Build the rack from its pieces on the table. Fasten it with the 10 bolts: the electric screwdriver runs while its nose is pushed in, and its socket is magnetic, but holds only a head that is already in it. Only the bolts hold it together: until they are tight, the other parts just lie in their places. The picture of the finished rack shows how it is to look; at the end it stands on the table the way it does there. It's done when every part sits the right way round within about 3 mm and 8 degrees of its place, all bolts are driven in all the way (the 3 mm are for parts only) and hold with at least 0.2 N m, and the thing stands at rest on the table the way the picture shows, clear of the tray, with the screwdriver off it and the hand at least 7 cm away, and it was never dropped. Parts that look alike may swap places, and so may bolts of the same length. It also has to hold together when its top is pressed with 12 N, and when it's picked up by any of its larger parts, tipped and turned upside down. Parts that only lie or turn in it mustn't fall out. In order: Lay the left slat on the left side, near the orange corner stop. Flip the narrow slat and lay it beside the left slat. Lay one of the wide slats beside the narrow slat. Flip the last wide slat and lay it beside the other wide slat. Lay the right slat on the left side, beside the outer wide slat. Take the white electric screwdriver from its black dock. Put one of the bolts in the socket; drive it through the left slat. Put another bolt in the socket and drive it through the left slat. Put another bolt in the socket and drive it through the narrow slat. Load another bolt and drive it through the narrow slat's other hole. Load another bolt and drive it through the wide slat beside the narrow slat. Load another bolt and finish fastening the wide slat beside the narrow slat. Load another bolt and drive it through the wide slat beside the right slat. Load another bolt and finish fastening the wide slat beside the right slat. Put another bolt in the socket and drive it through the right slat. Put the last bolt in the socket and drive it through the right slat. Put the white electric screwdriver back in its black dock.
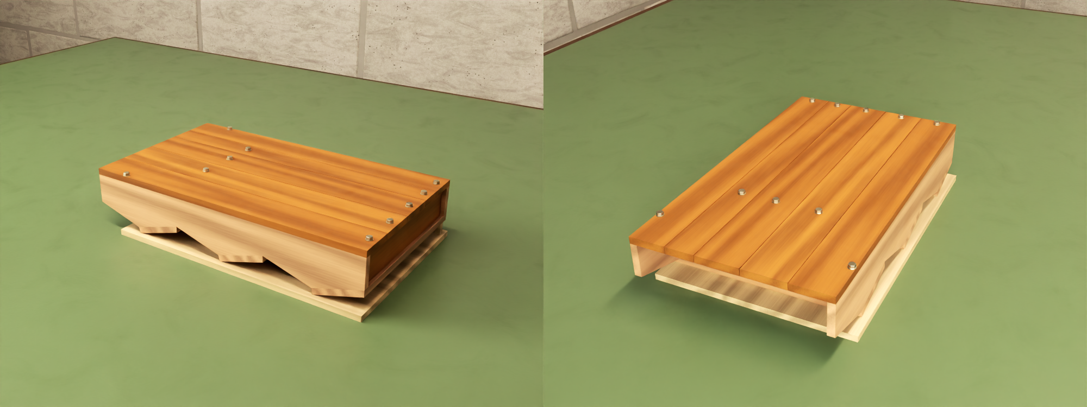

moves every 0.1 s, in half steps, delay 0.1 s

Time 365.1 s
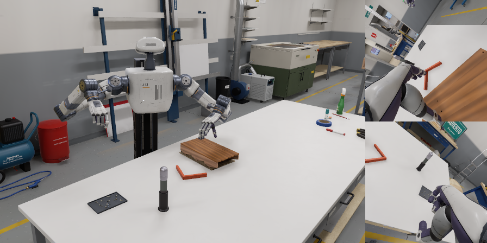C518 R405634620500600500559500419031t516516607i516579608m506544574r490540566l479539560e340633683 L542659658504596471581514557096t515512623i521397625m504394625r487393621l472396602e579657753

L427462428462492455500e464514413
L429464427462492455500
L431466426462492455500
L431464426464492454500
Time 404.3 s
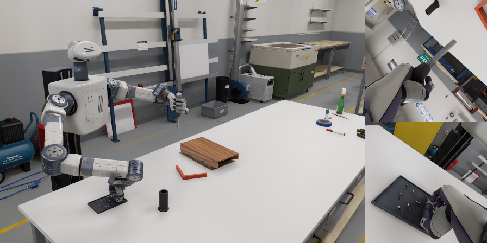C518 R429698556490599498434495575000t518540605i519553607m507545563r490543556l478542551e376637534 L515612634596509475527480594000t535436603i520462568m505464569r491470568l479472566e475627746

R507442504501502498500e500462487 L487484462497504505500
R514428506503504497500 L487484464497506505500
R523414514507506494500m500500501r500500501l501500501 L486486465497506505500
R531408522508508491500 L486486465497506505500
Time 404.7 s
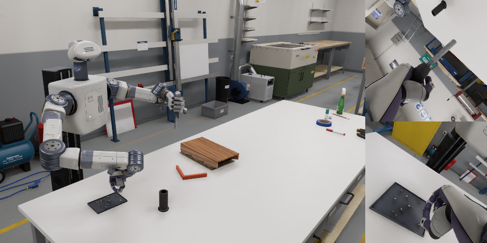C518 R432683558492600500435495576000t518540605i519553607m507545565r490542558l478541552e376629531 L512609626595511471531483594000t535436603i520462568m505464569r491470568l479472566e478627738

R537408527507510490500 L487484464497504505500m500493489r500490481
R540410530509512487500 L487484464497504505500
R540420530512510484500m500500501 L487486464498506507500
R539432528513510482500 L486486465
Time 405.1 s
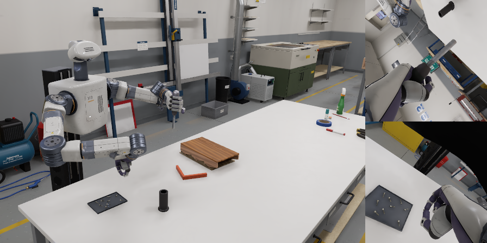C518 R439668563500600505440496580000t518540605i519553607m507545565r490542558l479541553e378626531 L510607620594513468533486593000t535436603i520462568m506464569r492470567l479472566e480626732

R539448526516508477500 L485486463497506505500r498491481
R539462526519506472500 L487490462497506505500
R537474527522504467500 L487490462497506505500
R536482529522504467500 L487490464497504505500r498491481
